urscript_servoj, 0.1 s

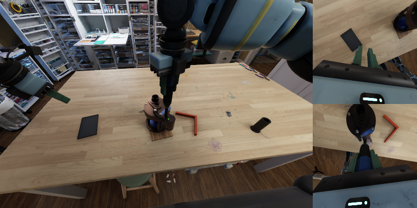R joints 139 24 -89 93 110 -98 48, 487 -82 310, -1 0 -100, 40 -92 0, 32. L joints 130 64 -83 110 96 -82 12, 521 296 275, 31 -22 -93, -57 -82 0, 17. Torso joints 382. Base. Head -6 45. Camera 203 -9 527, 70 -8 -71, -11 -99 0
servoj([2.4306, 0.4150, -1.5484, 1.6274, 1.9188, -1.7190, 0.8309]) # right
rq_move(182) # right
servoj([2.2612, 1.1249, -1.4518, 1.9229, 1.6707, -1.4355, 0.2105]) # left
rq_move(216) # left
set_torso([0.382])
set_base([0.000, 0.000, 0.0000])
set_head([-0.1099, 0.7836])

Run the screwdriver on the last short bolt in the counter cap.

servoj([2.4240, 0.4178, -1.5517, 1.6315, 1.9137, -1.7108, 0.8317]) # right
rq_move(255) # right
servoj([2.2609, 1.1236, -1.4521, 1.9206, 1.6705, -1.4356, 0.2096]) # left
rq_move(218) # left
